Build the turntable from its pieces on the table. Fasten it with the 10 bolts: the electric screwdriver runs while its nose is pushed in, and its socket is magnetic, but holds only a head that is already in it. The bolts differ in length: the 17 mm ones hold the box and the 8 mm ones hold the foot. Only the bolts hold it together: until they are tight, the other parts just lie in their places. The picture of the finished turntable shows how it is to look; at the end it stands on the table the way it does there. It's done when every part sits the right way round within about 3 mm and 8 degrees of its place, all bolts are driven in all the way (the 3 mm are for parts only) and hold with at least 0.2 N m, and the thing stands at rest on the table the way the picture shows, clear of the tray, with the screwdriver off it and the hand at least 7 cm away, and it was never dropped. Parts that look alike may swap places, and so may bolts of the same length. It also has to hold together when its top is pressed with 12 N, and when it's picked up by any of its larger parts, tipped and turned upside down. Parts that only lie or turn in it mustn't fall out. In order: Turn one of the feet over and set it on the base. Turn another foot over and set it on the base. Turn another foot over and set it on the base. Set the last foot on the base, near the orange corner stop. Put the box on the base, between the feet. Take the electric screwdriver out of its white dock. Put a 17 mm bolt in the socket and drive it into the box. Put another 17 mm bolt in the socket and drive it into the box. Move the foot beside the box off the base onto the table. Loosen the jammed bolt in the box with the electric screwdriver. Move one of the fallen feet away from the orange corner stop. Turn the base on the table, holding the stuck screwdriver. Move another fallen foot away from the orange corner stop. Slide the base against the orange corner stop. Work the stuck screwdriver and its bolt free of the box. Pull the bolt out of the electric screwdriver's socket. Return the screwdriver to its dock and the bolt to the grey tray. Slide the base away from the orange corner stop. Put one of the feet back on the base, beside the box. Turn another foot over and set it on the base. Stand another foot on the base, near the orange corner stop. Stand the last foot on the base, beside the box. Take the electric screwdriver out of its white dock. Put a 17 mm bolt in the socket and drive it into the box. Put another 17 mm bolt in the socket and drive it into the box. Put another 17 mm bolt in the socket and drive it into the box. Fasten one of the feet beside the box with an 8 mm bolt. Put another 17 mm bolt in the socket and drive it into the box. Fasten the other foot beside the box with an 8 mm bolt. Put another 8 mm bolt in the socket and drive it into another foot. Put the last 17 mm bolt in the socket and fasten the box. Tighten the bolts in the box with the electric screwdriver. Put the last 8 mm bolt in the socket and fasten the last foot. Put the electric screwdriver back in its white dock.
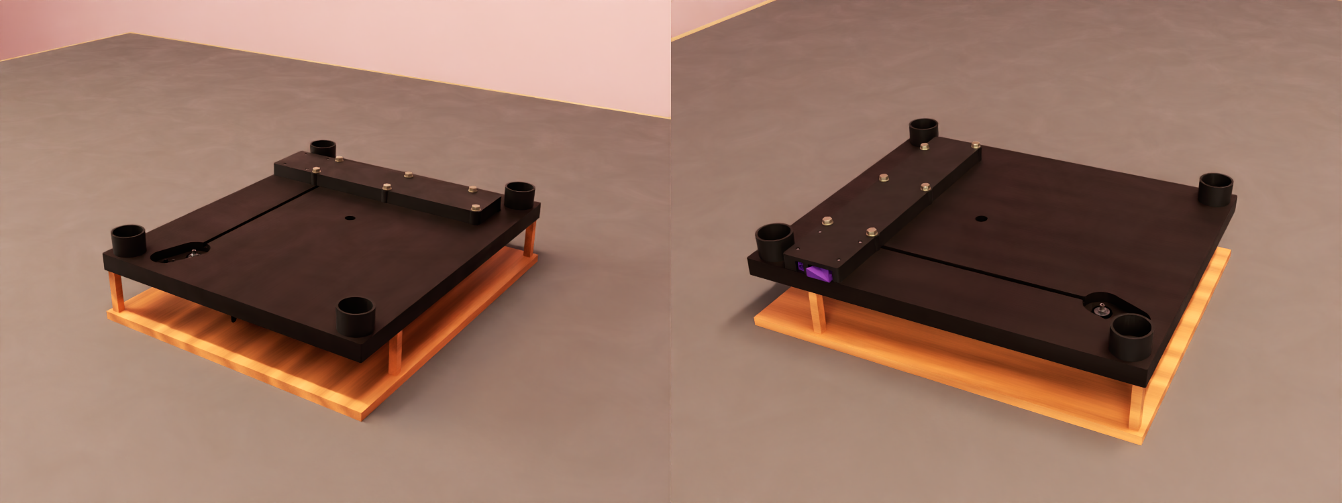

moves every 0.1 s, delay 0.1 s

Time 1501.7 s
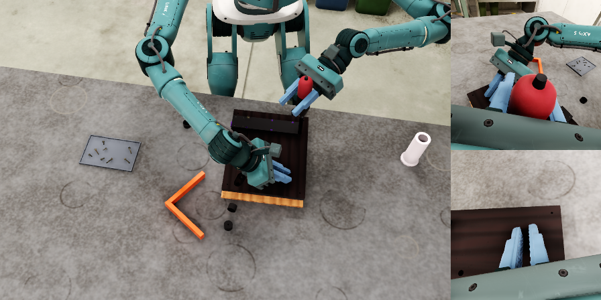C557 R540753393573568501505497400011e458707451 L537713414429537440437506578034e643707481

hold
hold
hold
hold
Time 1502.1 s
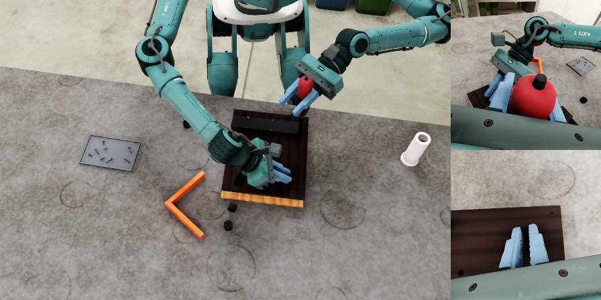C557 R541753393573568501505497400011e458707451 L537713414429537440437506578034e643707481

hold
hold
L502503497
hold
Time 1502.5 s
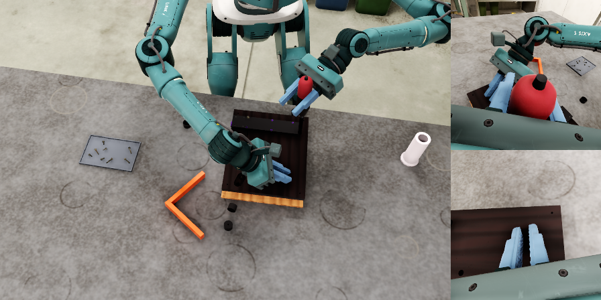C557 R541753393573568501505497400011e458707451 L537713414429537440438506578034e643706481

L502502497
L502503497
L502502497
hold
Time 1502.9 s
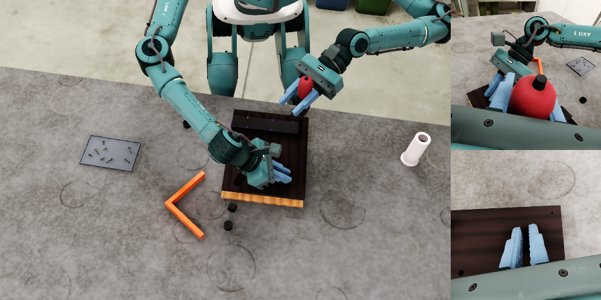C557 R541753393573568501505497400011e458707451 L538713414429537440437506578034e643707481

hold
hold
hold
hold
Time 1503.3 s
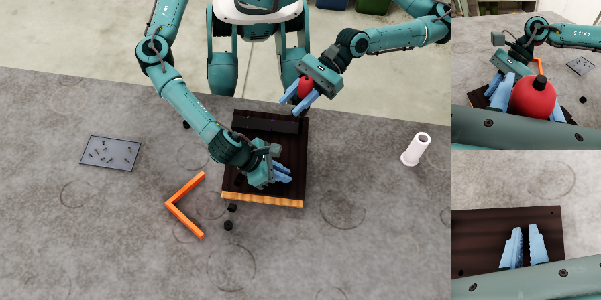C557 R541753393573568501505497400011e458707451 L538713414429537440438506578034e643706481

hold
hold
hold
hold
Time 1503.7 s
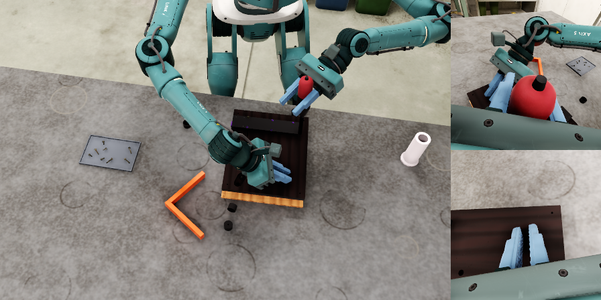C557 R541753393573568501505497400011e458707451 L538713414429537440437506578034e643706481

hold
hold
R500503500500500501500
R500499500500500500500
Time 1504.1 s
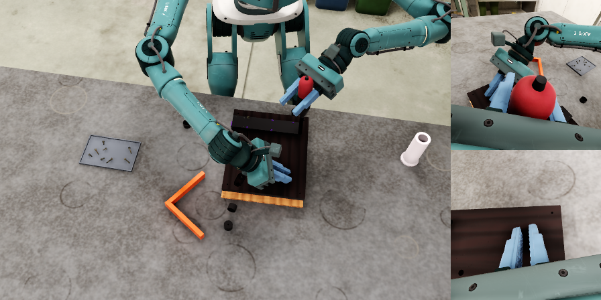C557 R541753393573568501505497400011e458707451 L538713414429537440437506578034e643707481

R499490499500501500500
R497482496500502501524
R487485488501508504500
R477492480502514506500
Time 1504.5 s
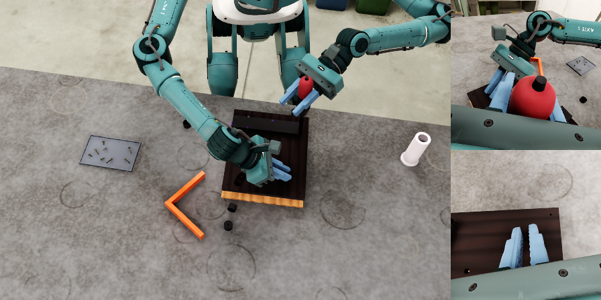C557 R539748392572569499502497400017e456704451 L538713414429538440437506578034e643706481

R467497474503519508500 L501503497499501500500
R461501471504522510500
R458502468504523511500
R459502468504523511500
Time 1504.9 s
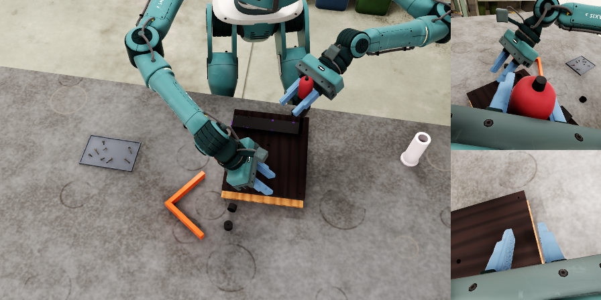C557 R524747381560578483472501404035e452697451 L538713414429537440438506578034e643706481

R459503469503523511500
R461505471503522510500
R470512477503517508500
R480518484502512506500
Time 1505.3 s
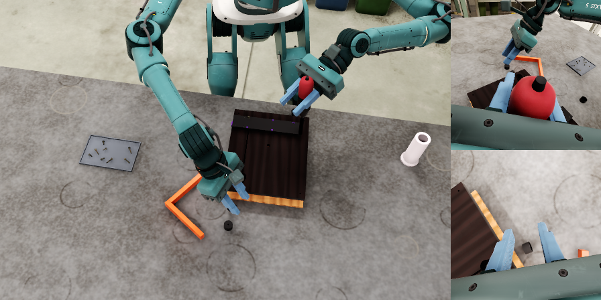C557 R507748368539587471442499418035e456694450 L538713414429537440438506578034e644707481

R491521491
R497519496500502501500
R500512499
R500504499
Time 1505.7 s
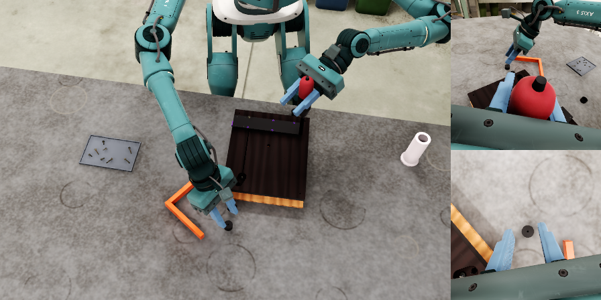C557 R504756365534589469436498423035e459697449 L538713414429537440438506578034e644707481

hold
hold
hold
hold
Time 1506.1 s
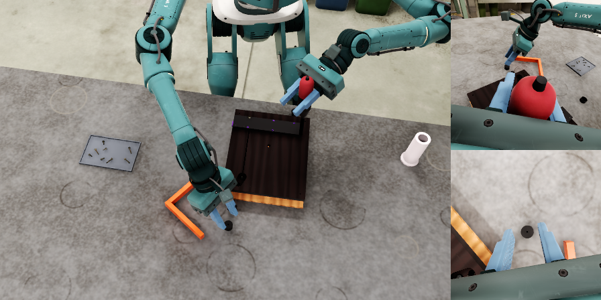C557 R504756365534589469436498423035e459697449 L538713414429536440438506578034e644707481

hold
hold
hold
hold
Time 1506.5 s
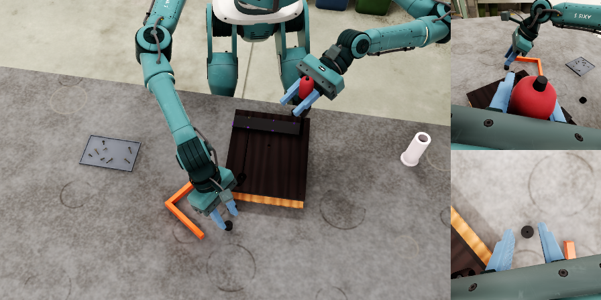C557 R504756365534589469436498423035e459697449 L538713414428536440438506578034e644707481

hold
hold
hold
hold
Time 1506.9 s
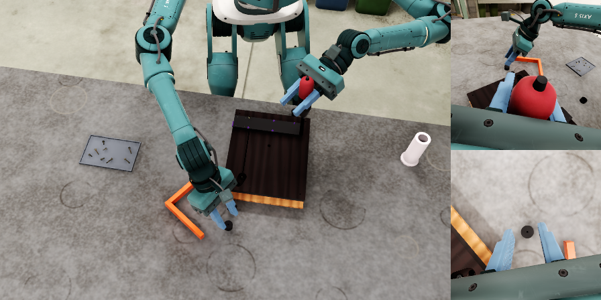C557 R504756365534589469436498423035e459697449 L538713414428536440438506578034e644707481

hold
hold
hold
R500502500
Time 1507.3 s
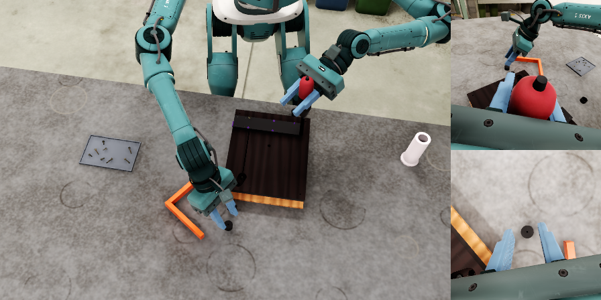C557 R504756365534589469436498423035e459697449 L538713414428536440438506578034e644707481

R500509500
R499516501
R500516501
R499512500
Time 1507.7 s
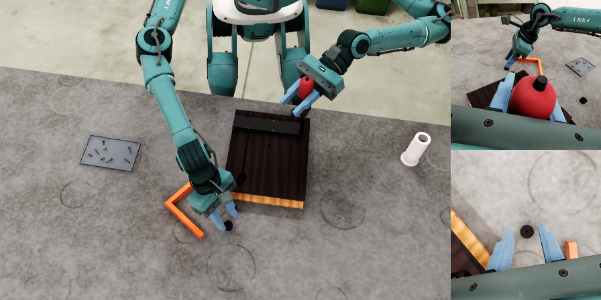C557 R504760365534589469436498423035e459699449 L538713414428536440438506578034e644707481

R500510500
R500509500
R500505500
R500502499
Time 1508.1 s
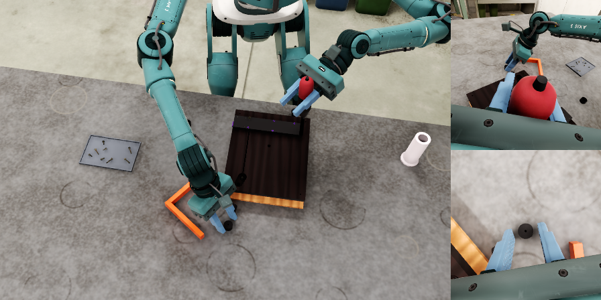C557 R503764366534589469436498423035e459702450 L538713414428536440438506578034e644707481

hold
hold
R501501500500500500474
hold
